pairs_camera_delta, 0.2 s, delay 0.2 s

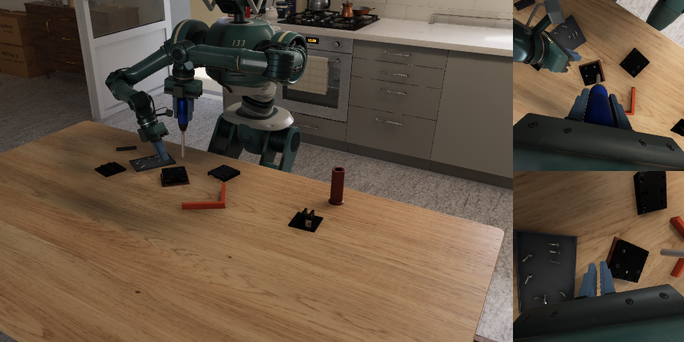R -324 -48 1749, 34 90 28, 69 -4 -73, 8. L -235 -179 1605, -8 86 50, 96 20 -20, 35. Base. Camera 1551, 0 -89 -45

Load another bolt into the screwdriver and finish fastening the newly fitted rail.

R: position x=-20 y=-6 z=+33 rotation rx=-1.8 ry=-39.0 rz=-0.8 grip=+1 | L: position x=-11 y=-16 z=-16 rotation rx=+11.8 ry=-36.1 rz=-13.4 grip=-35
